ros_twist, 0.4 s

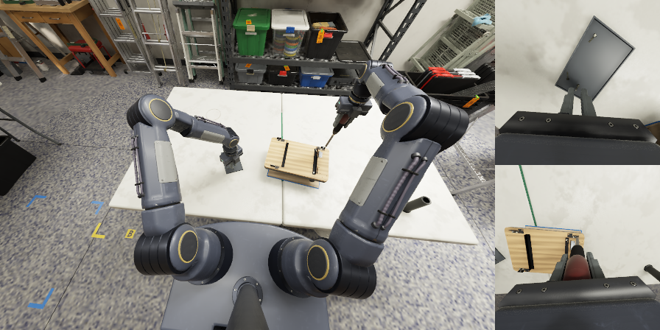R 605 -346 278, 1 1 -100, -1 -100 -1, 35. L 497 129 40, 0 0 -100, 75 -66 0, 13. Base. Camera 43 6 797, 52 5 -85, 10 -100 0

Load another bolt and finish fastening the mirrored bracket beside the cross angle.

right_twist: {linear: {x: -0.011, y: 0.001, z: -0.011}, angular: {x: 0.00, y: 0.00, z: 0.00}}
right_gripper: {position: 0.000}
left_twist: {linear: {x: -0.003, y: 0.002, z: -0.021}, angular: {x: 0.00, y: 0.00, z: -0.30}}
left_gripper: {position: 0.013}
cmd_vel: {linear: {x: 0.000, y: 0.000}, angular: {z: 0.000}}
